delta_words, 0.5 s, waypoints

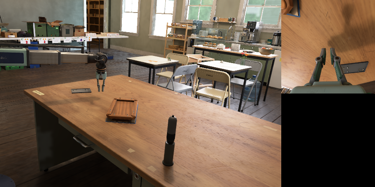R -256 506 1615, -1 100 7, -98 0 -19, 13. Base. Camera 578, 2 31 95, 100 -6 0

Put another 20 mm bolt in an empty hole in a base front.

R left 161 down 15 away 121 tipnear 36 ccw 7 tipright 9
